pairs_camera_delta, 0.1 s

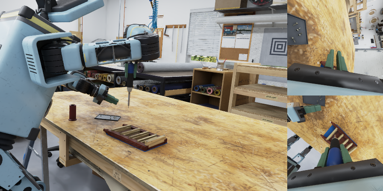R -68 -104 1252, -7 98 19, 97 2 23, 32. L -163 35 1419, 85 43 29, 52 -70 -49, 10. Base. Camera 447, 6 -98 -19

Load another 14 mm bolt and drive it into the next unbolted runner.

R: position x=+9 y=+16 z=-26 rotation rx=-0.1 ry=+0.0 rz=+0.1 grip=-32 | L: position x=-3 y=+5 z=+11 rotation rx=-17.9 ry=-11.0 rz=+0.5 grip=+1 | base forward=+0 left=+0 turn_left=+0.0
